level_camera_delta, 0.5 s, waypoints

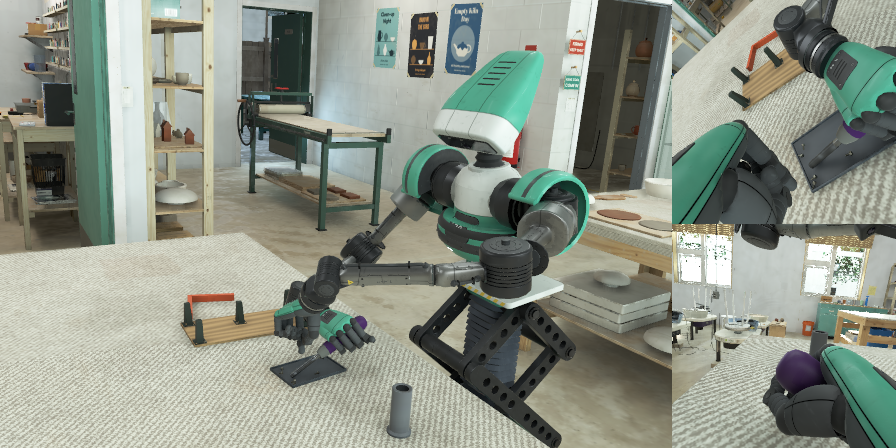R 106 636 1306, 70 69 -19, 24 -47 -85, 0, tips 35 62 103, 20 35 71, 5 36 68, -9 32 63, -22 31 60. L -45 590 1207, 0 100 -1, 61 -1 -79, 0, tips 21 -44 81, 17 -47 124, 6 -43 74, -10 -40 66, -22 -39 60. Base. Camera 686, 1 25 97, 100 -5 0

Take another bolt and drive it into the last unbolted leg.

R516504516506495511500t499502499i502510484m501509488r499511491l499510488 L500500500t500500500i500498501m500500500r500500500 B500500500
